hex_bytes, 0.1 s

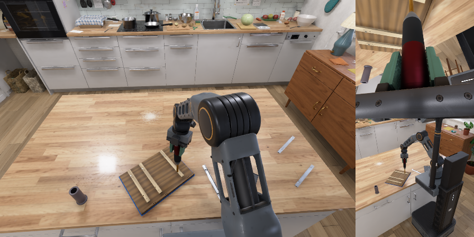R -2 624 468, -12 97 -23, 89 1 -45, 35. Base. Camera 829, 0 68 73, 100 0 0

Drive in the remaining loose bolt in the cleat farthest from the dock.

800800800800800800BB6800800800
